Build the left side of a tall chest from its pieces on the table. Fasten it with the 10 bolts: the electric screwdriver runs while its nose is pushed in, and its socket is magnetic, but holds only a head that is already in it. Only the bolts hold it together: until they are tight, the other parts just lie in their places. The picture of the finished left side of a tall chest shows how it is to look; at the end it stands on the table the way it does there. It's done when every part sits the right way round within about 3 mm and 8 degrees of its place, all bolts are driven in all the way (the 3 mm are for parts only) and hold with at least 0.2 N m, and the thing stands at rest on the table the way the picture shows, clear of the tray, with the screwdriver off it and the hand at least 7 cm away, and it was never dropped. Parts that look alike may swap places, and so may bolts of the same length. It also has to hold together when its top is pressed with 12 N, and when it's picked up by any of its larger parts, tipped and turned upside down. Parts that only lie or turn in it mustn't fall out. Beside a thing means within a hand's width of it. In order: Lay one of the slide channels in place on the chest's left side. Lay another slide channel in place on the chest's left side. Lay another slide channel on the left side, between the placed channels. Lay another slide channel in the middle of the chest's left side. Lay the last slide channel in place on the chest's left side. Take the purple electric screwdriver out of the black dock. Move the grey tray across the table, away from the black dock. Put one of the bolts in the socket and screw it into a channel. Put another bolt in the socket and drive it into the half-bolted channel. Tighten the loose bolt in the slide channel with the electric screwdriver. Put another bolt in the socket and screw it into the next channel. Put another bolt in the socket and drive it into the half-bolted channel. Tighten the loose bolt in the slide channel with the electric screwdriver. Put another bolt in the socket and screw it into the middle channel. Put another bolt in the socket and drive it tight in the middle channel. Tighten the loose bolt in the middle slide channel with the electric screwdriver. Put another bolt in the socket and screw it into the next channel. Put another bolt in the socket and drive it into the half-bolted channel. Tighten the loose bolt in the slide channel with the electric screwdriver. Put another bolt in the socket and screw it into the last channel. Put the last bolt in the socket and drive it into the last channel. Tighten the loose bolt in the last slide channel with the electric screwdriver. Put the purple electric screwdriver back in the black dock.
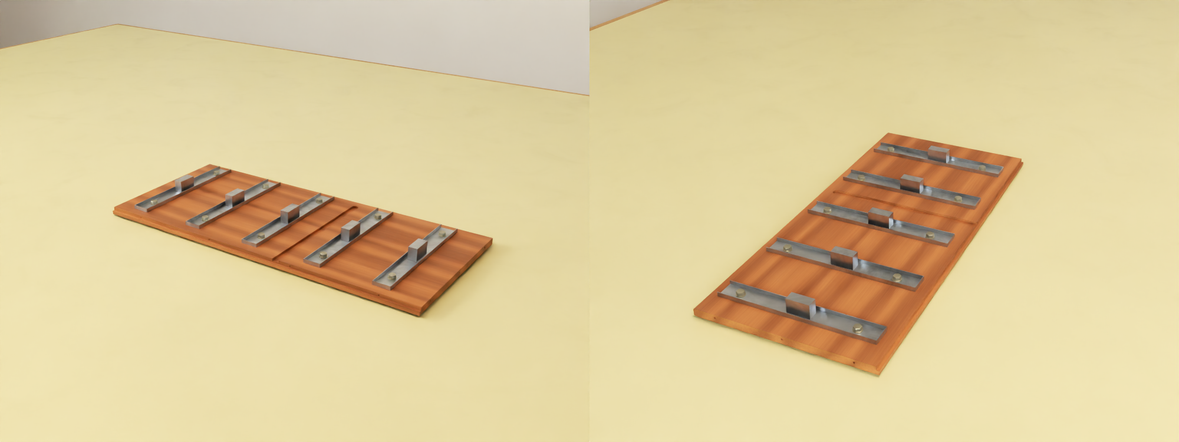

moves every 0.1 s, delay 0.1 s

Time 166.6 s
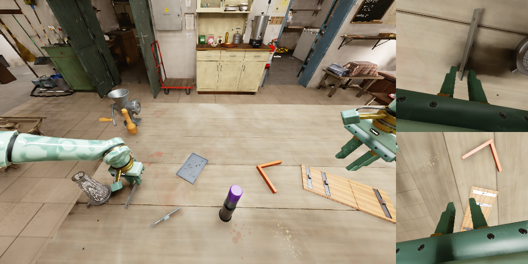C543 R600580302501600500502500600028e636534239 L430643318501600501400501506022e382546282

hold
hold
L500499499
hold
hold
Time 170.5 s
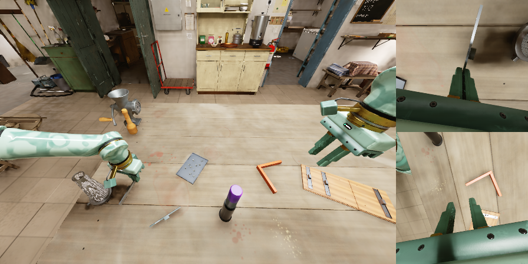C543 R579578305482598500503500600028e633531248 L435633317505600501404505529002e381541281

R448496508500500515500 L532474495505540490500
R448496508501500515500 L531474494506540490500
R449495508501500515500 L531474494508540490500e502489501
R449494508501500515500 L532474494509540489500
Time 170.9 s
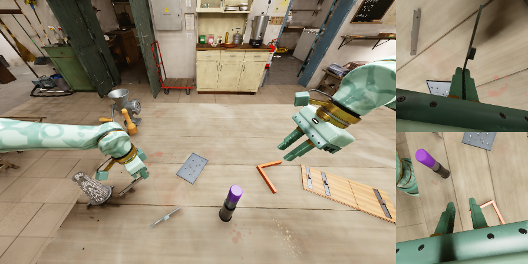C543 R557577309463593500502501600028e629529258 L449622315520598501437512577002e381537281

R449494508501501515500 L532475494511540489500
R449494508501501515500e486502523 L531475495512539490500
R449495508501500515500 L531474494514539490500
R450495508501500514500 L533473494515538489500
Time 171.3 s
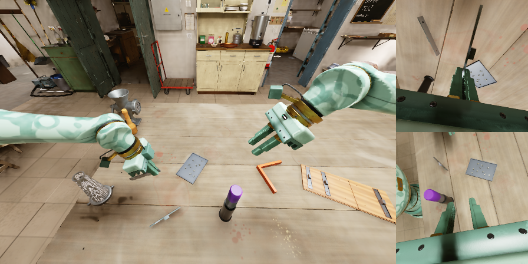C544 R535575312445584501503501600028e624530268 L462611312534594500492503600002e383533282

R452496508500500513500 L532474493517537489500
R455497507500500512500 L531473494518537490500
R464503505501501509500 L530473494520536490500
R474508504501501505500e487505515 L530473494521535489500
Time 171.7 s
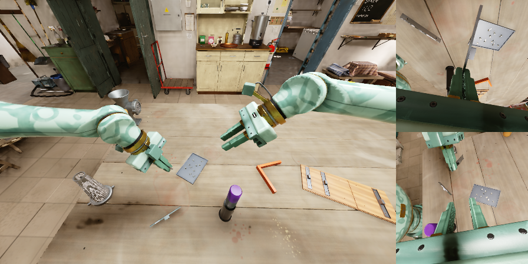C544 R515574315431573500502502600028e616533279 L476600310548588500545476586002e385532284

R483509502 L531473495522534489500e507497506
R490507501 L531473496523534490500
R496502499 L531473495523531490500
R499502498 L529479493522528491500
